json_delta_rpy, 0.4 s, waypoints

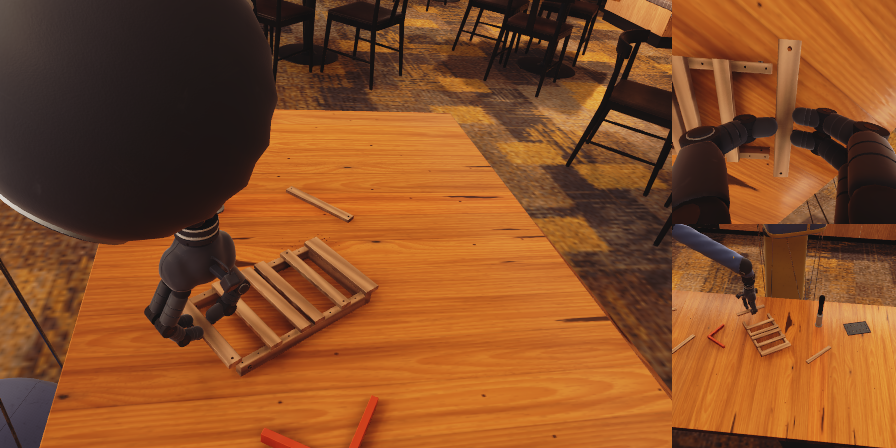R 443 -384 73, 0 0 -100, -98 -21 0, 15, tips 0 -19 158, 15 19 160, -15 19 160. Base. Camera 275 -962 708, 46 67 -58, 86 -50 10

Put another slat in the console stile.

{"arm": {"position": {"x": 6.7, "y": 21.0, "z": -8.1}, "rotation": {"roll": 0.1, "pitch": 0.0, "yaw": -0.3}, "grip": 0.01, "thumb": {"thumb_x": 0.0, "thumb_y": 6.0, "thumb_z": -3.2}, "index": {"index_x": 0.0, "index_y": -4.0, "index_z": -2.0}, "middle": {"middle_x": 0.0, "middle_y": -4.9, "middle_z": -2.1}}, "base": {"forward": 0.1, "left": 0.0, "turn_left": 0.0}}
